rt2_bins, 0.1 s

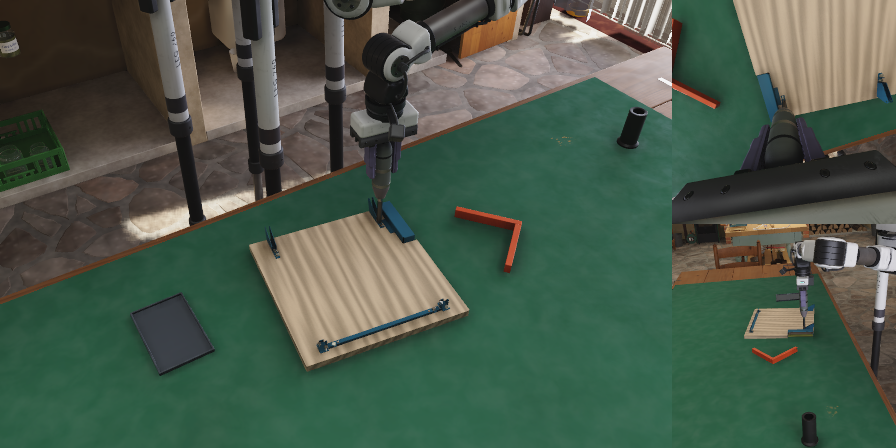R 448 -290 150, 1 0 -100, -64 -77 0, 35. Base. Camera 825 -1199 896, -34 66 -67, 89 46 0

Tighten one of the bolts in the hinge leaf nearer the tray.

0 128 128 129 128 128 128 255 128 128 128
